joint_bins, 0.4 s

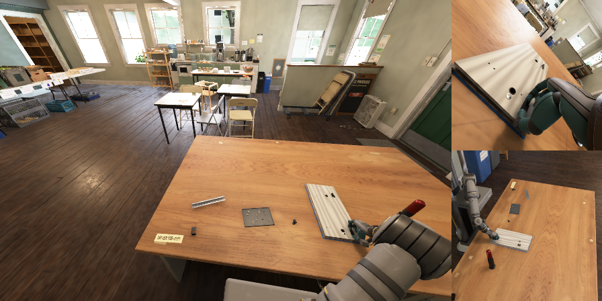R joints 49 50 -8 89 70 39 -109, 428 -360 18, 3 0 -100, 100 -1 3, 10, tips 15 23 91, 15 53 92, 6 37 56. Torso joints 506. Base. Camera 26 169 734, 80 11 -59, 13 -99 0

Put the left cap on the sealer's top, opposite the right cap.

128 128 128 128 128 128 128 21 128 128 128 128 128 128 128 128 128 128 128 128 128
